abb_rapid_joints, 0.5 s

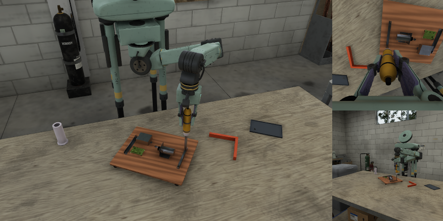R joints -64 104 74 103 71 102 -14, 685 78 189, -1 -1 -100, -49 -87 2, 29. Torso joints 591. Base. Camera 1392 -207 779, -78 22 -58, 28 96 -1
MoveAbsJ [-63.8,104.4,73.8,102.9,71.0,101.8,-13.8], vmax, fine, tool0;
g_MoveTo 28.8;
Set_torso [591.3];
Set_base [0.0,0.0,0.0];

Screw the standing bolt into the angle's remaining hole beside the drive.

MoveAbsJ [-63.7,104.1,74.4,103.2,71.4,101.5,-13.9], vmax, fine, tool0;
g_MoveTo 0.1;
